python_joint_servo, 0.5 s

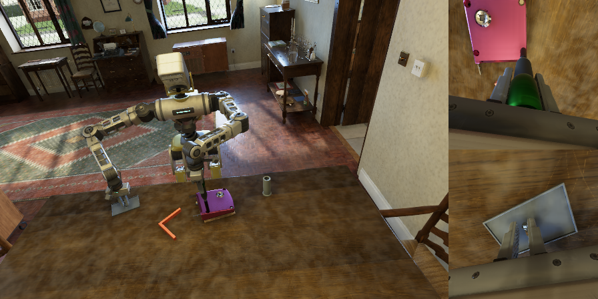R joints 54 76 -79 105 -105 69 28, 363 -385 39, -1 1 -100, 5 -100 -1, 15. L joints 92 14 -89 68 -90 93 -41, 530 60 221, 0 3 -100, 100 -9 0, 34. Torso joints 415. Base. Camera 1372 162 987, -82 2 -57, 10 99 -11
right.servo_j([0.940, 1.326, -1.387, 1.829, -1.832, 1.199, 0.481])
right.gripper.move(0.015)
left.servo_j([1.606, 0.246, -1.555, 1.185, -1.566, 1.628, -0.724])
left.gripper.move(0.034)
torso.move(0.415)
base.move(0.000, 0.000, 0.000)

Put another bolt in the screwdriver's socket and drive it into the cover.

right.servo_j([0.941, 1.324, -1.387, 1.827, -1.831, 1.200, 0.480])
left.servo_j([1.589, 0.240, -1.562, 1.177, -1.574, 1.613, -0.727])
left.gripper.move(0.000)
